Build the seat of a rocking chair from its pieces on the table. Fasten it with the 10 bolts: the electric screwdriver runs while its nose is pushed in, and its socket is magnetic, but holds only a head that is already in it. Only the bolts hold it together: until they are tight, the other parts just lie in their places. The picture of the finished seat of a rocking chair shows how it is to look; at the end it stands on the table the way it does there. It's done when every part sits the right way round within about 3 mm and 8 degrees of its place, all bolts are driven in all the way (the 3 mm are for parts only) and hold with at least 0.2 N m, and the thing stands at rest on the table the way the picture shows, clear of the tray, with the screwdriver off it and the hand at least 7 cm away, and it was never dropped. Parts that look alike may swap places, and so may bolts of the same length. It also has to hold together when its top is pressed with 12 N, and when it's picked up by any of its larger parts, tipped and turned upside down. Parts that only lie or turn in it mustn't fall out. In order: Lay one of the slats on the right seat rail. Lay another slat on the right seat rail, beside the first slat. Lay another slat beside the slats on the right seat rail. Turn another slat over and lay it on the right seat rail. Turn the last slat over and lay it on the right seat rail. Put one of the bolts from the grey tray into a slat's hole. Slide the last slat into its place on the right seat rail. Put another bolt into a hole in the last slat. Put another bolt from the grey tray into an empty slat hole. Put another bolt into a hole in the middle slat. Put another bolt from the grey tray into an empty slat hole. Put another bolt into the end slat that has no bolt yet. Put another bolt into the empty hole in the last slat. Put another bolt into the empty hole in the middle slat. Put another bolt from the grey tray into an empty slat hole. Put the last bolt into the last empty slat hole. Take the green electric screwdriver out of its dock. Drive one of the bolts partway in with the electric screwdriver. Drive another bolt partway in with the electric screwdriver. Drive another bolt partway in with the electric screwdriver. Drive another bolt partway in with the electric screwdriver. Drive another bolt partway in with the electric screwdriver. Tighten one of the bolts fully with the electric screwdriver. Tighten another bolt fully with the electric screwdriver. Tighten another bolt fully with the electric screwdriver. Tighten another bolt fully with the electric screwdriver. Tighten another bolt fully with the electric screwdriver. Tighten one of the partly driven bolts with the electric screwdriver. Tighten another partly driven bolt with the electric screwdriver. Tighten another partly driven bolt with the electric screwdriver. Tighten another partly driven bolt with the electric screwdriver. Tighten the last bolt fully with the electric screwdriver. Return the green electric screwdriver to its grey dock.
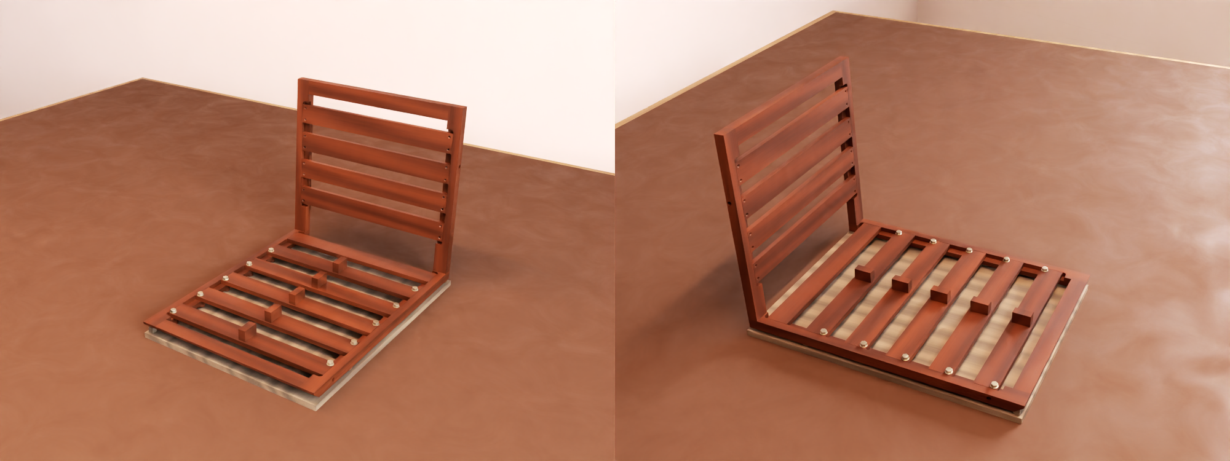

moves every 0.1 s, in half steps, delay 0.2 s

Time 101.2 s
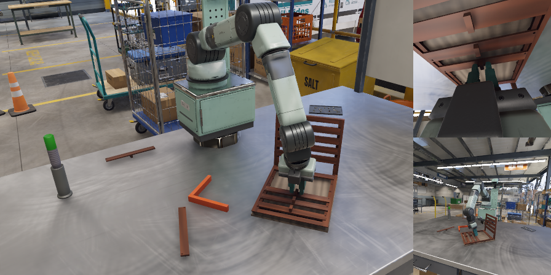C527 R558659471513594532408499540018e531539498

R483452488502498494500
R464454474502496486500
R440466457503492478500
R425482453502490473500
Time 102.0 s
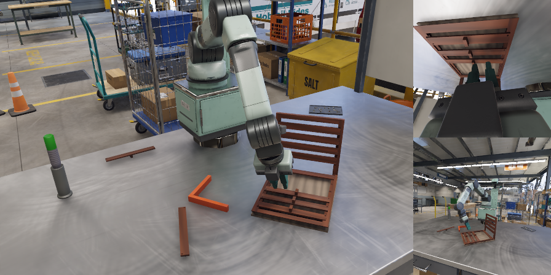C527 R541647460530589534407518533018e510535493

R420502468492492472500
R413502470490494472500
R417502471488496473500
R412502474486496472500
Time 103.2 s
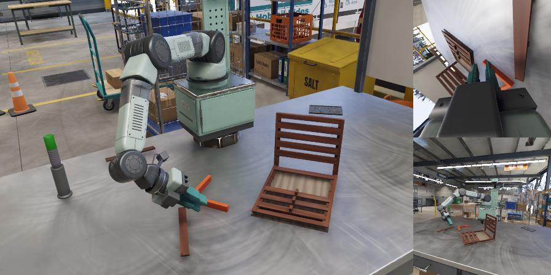C527 R485648443574565518433574506018e453558495

R456524500486500491500
R475522500491500495500
R487520500497502497500
R498514499
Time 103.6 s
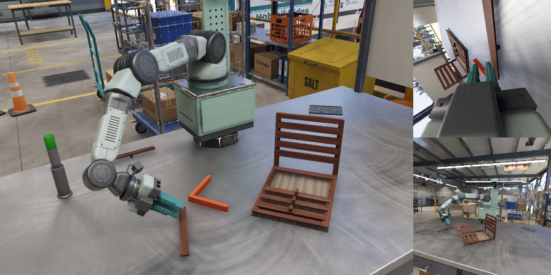C527 R471652443581558510442581496018e444568500

R501504498500500500500
hold
R500500500
hold
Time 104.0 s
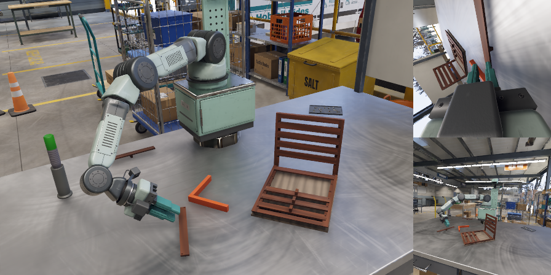C527 R470655443582557508443582495018e443572500

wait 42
R502502501
R504506501
R504508501
R502510501
R503510499
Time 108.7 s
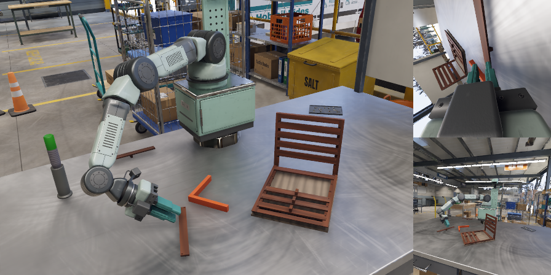C527 R470655443582557508443582495018e443572500

R503512499
R502512501
R501512503
R502510501
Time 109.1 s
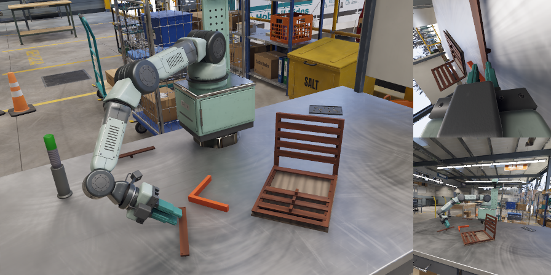C527 R471658443582557508443582495018e444575500

R500508500
R500506500
R500506500
R501506498
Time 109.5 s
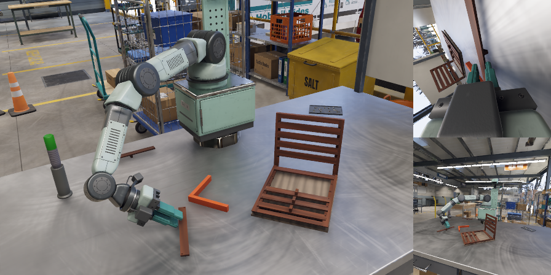C527 R471660443582557508443582495018e444576500

R500504500
R500504500
R500504500
hold
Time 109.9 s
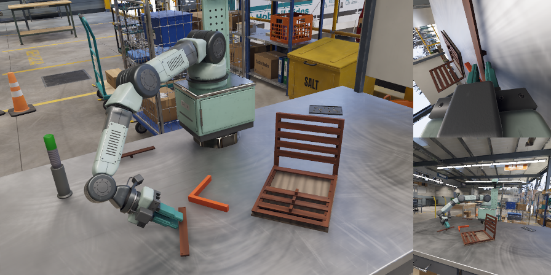C527 R471661443582557508443582495018e444578500

R500502500
hold
R500504500
R500500500
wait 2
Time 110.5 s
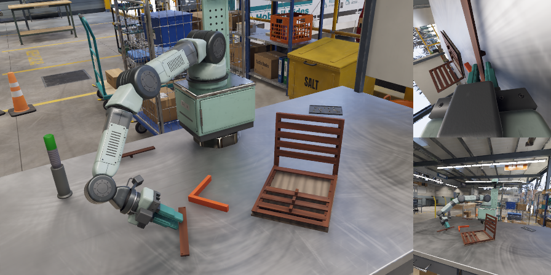C527 R471661443582557508443582495017e444578500

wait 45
R503500499
R505500497
R509500497
R510500495
R508500494
